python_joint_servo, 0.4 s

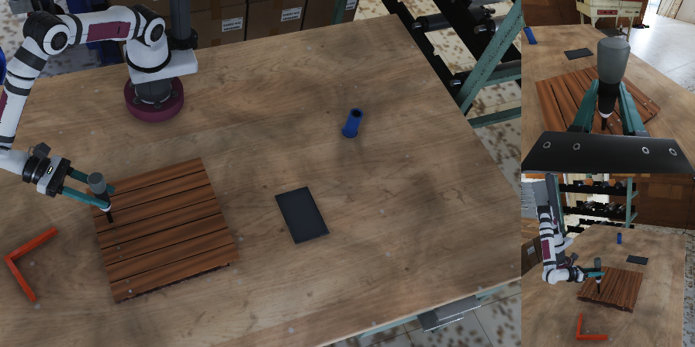R joints 55 53 86 26 109 2, 391 -183 179, 51 80 -31, 85 -53 0, 29. Camera 1003 -117 1210, -47 24 -85, 32 94 8
arm.servo_j([0.955, 0.922, 1.508, 0.452, 1.907, 0.034])
arm.gripper.move(0.029)

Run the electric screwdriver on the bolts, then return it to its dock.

arm.servo_j([0.955, 0.903, 1.511, 0.447, 1.920, 0.041])
arm.gripper.move(0.000)
